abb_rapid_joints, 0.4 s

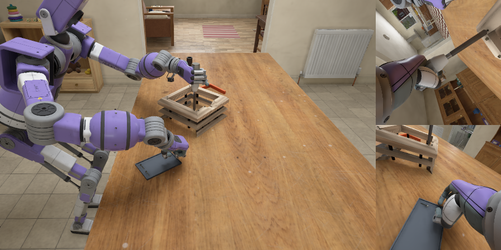R joints 107 65 -84 78 112 -52 -24, 567 -320 26, -17 19 -97, 85 52 -5, 3, tips 17 34 106, 18 60 108, 6 43 74, -10 40 66. L joints 93 4 -50 83 14 -38 -58, 719 -120 256, 100 2 -7, -2 100 3, 0, tips 35 -64 103, 19 -37 68, 5 -36 68, -9 -33 63. Torso joints 310. Base. Camera 606 -1022 638, 2 83 -56, 100 -2 1
T_ROB_R: MoveAbsJ [107.2,64.8,-84.4,78.4,112.5,-52.1,-24.2], vmax, fine, tool0;
T_ROB_R: g_MoveTo 2.9;
T_ROB_R: Set_thumb [17.4,33.7,106.5];
T_ROB_R: Set_index [18.4,60.1,108.3];
T_ROB_R: Set_middle [6.1,43.2,74.0];
T_ROB_R: Set_ring [-9.9,40.5,66.0];
T_ROB_L: MoveAbsJ [93.1,3.8,-49.5,83.0,13.9,-38.1,-57.7], vmax, fine, tool0;
T_ROB_L: g_MoveTo 0.0;
T_ROB_L: Set_thumb [35.2,-63.9,102.8];
T_ROB_L: Set_index [19.5,-37.3,68.4];
T_ROB_L: Set_middle [5.5,-36.2,67.8];
T_ROB_L: Set_ring [-9.3,-32.9,63.0];
Set_torso [310.4];
Set_base [0.0,0.0,0.0];

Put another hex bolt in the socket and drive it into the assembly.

T_ROB_R: MoveAbsJ [107.2,64.7,-84.4,78.3,112.5,-52.2,-24.2], vmax, fine, tool0;
T_ROB_R: g_MoveTo 3.3;
T_ROB_R: Set_thumb [17.5,34.1,106.7];
T_ROB_R: Set_index [18.4,59.9,108.3];
T_ROB_R: Set_middle [6.5,43.1,74.1];
T_ROB_R: Set_ring [-9.9,40.6,66.1];
T_ROB_L: MoveAbsJ [92.5,3.7,-49.6,82.7,13.1,-37.3,-57.7], vmax, fine, tool0;
T_ROB_L: Set_thumb [33.9,-65.5,102.0];
T_ROB_L: Set_index [21.0,-44.9,57.8];
T_ROB_L: Set_middle [5.8,-45.3,57.9];
T_ROB_L: Set_ring [-10.0,-42.8,52.1];
